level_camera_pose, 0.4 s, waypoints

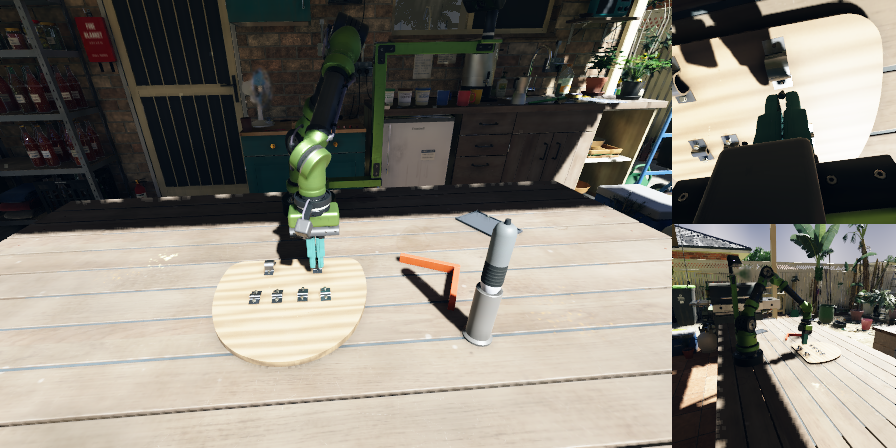R -47 369 540, 0 100 5, 100 0 6, 6. Camera 422, -1 47 88, 100 2 0
R488592385500600505600500506006

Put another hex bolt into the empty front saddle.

R488596385500600505600500505003
